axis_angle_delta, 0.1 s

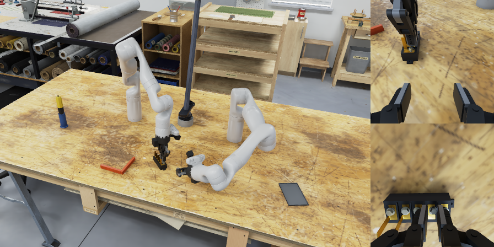R 448 23 63, 0 1 -100, 70 71 1, 13. L 522 164 79, -60 -62 -50, -72 70 0, 54. Camera 1671 512 1078, -81 -25 -53, -31 95 3

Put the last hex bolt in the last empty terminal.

right position: 0.0 0.0 0.0; gripper: 2.3
left position: 0.0 -0.1 0.0
